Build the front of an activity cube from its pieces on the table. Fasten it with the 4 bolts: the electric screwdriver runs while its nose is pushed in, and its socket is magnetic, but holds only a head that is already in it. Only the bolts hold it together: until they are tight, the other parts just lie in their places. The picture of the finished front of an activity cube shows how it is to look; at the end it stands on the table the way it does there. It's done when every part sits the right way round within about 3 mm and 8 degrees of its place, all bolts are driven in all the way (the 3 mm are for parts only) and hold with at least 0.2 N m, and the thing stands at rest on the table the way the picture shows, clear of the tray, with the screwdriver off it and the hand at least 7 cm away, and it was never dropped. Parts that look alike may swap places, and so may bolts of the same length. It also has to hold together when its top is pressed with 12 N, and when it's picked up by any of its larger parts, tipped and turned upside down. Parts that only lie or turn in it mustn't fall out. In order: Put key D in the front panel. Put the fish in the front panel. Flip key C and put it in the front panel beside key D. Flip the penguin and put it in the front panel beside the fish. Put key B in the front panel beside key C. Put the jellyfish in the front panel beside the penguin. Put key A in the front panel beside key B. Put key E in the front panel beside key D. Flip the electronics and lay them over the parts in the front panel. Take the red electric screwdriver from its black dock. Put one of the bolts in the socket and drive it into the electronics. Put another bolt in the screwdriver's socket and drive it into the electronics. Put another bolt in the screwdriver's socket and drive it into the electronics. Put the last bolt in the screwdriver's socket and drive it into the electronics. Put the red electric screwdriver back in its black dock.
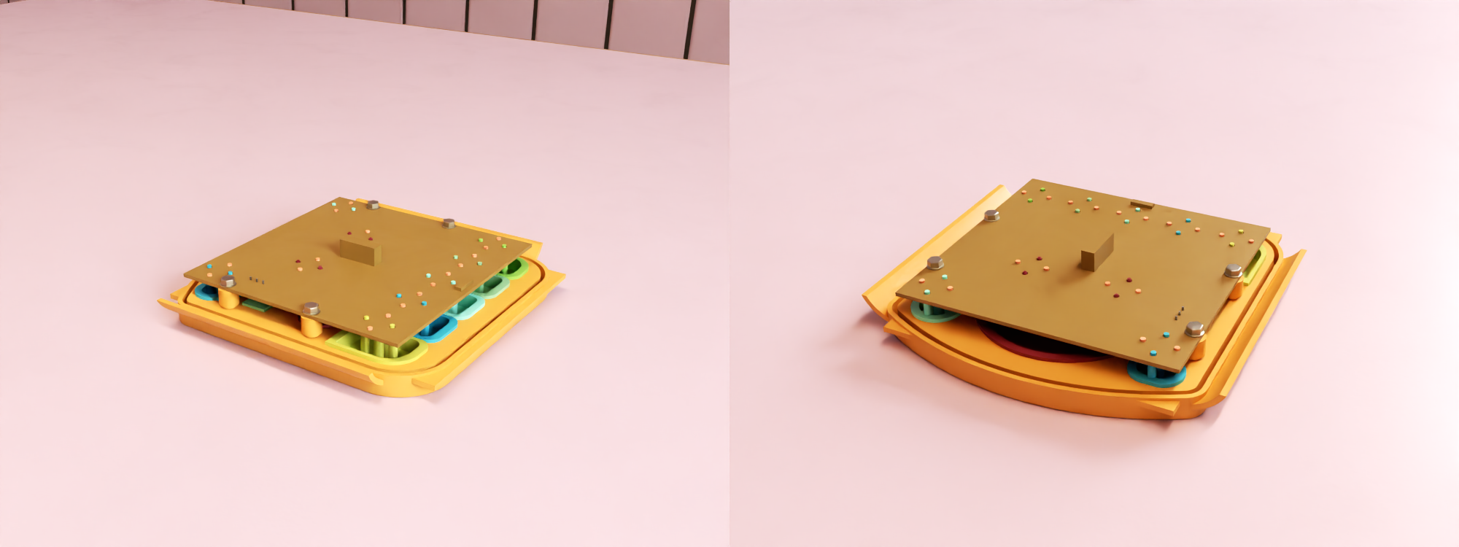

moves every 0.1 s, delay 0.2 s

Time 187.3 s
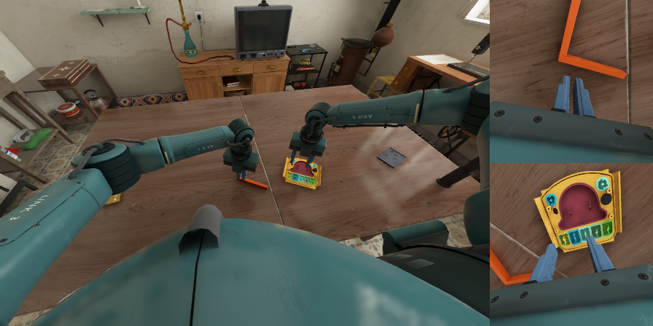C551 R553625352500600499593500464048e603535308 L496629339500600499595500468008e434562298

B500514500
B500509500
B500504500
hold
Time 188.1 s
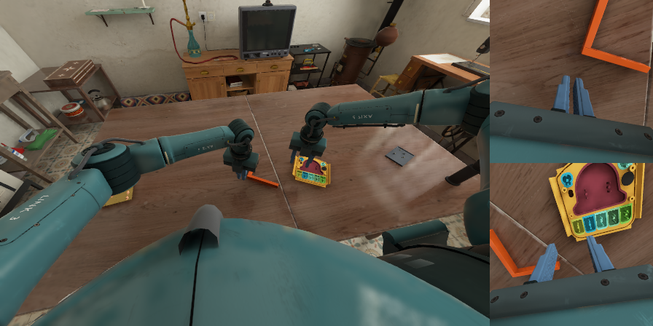C551 R553625352500600499593500464048e603535308 L496629339500600499595500468008e434562298

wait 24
L497500500500500500512
L491499500500499500500
L482498500500497500500
L472497500500496500500
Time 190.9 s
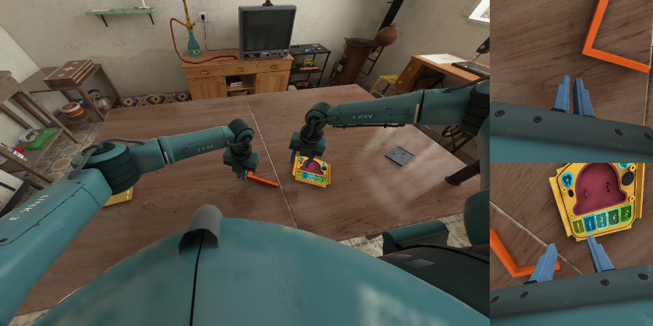C551 R553625352500600499593500464048e603535308 L496629339500600499595500468011e434562298

L462497500500495500500
L455496500500494500500
L451496499500493500500
L450496499500493500500
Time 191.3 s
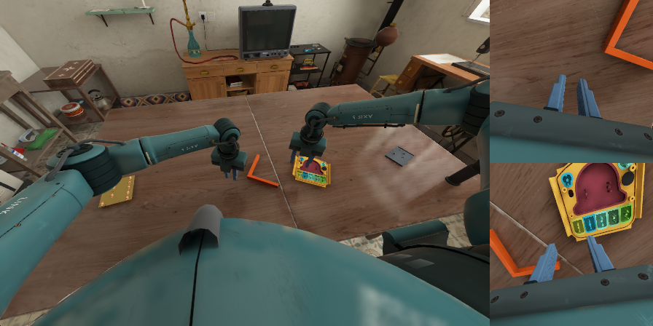C551 R553625352500600499593500464048e603535308 L484628338500600500596500473020e423562296

L449496500500493500500
L448497500499493501500
L450497499499493501500
L450497499500493500500
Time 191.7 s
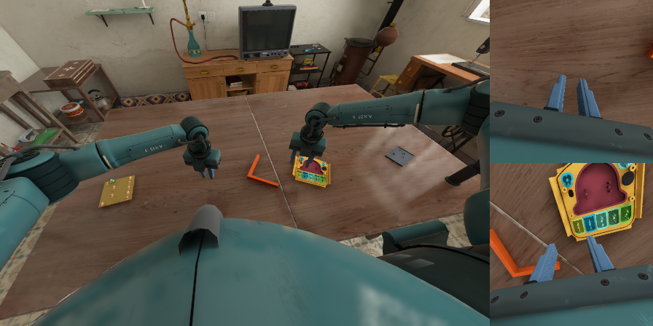C551 R553625352500600499593500464048e603535308 L462626338500600500599500484020e406560289

L450497500500493500500
L450497499500493500500
L450497499500493500500
L450497499500493500500
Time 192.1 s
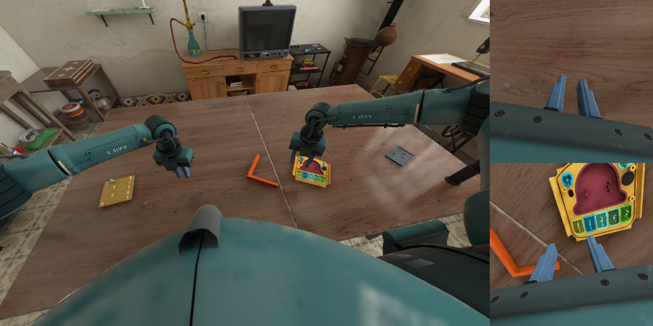C551 R553625352500600499593500464048e603535308 L440625338500600500600500495020e392557281

L450497500500493501500
L450497500500493501500
L450496500500493500500
L450495499500493500500
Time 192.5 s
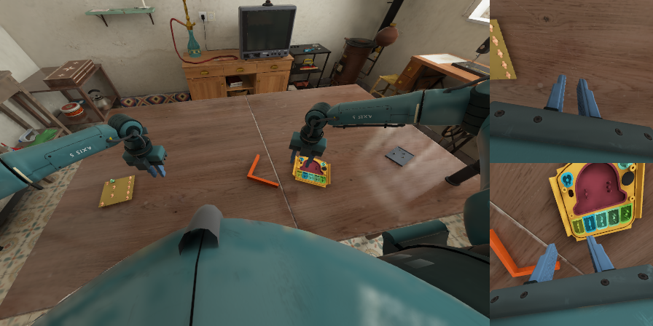C551 R553625352500600499593500464048e603535308 L418623337500600500600500505020e383555272

L450495499500493500500
L449496499500493501500
L450497500500493501500
L452497500500493500500
